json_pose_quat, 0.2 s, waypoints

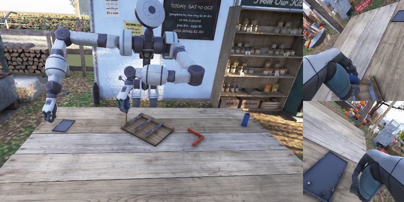R 508 -704 30, 4 -1 -100, 98 -17 4, 0, tips 24 52 132, 28 65 135, 9 56 79. L 557 -172 160, -1 20 -98, -86 49 11, 22, tips 21 -31 153, 33 -74 154, 8 -72 155. Base. Camera 1658 -118 750, -90 10 -43, 9 100 5
{"right": {"position": [0.508, -0.704, 0.030], "rotation": [0.017, 0.764, 0.645, 0.015], "gripper": 0.000, "thumb": [0.024, 0.052, 0.132], "index": [0.028, 0.065, 0.135], "middle": [0.009, 0.056, 0.079]}, "left": {"position": [0.557, -0.172, 0.160], "rotation": [0.045, -0.497, 0.862, 0.090], "gripper": 0.022, "thumb": [0.021, -0.031, 0.153], "index": [0.033, -0.074, 0.154], "middle": [0.008, -0.072, 0.155]}, "base": [0.000, 0.000, 0.000]}

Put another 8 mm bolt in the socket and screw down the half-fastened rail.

{"right": {"thumb": [0.025, 0.055, 0.131], "index": [0.028, 0.063, 0.133]}, "left": {"position": [0.555, -0.175, 0.160], "rotation": [0.045, -0.497, 0.862, 0.089], "gripper": 0.006, "thumb": [0.022, -0.057, 0.145], "index": [0.031, -0.061, 0.150], "middle": [0.008, -0.061, 0.150]}}
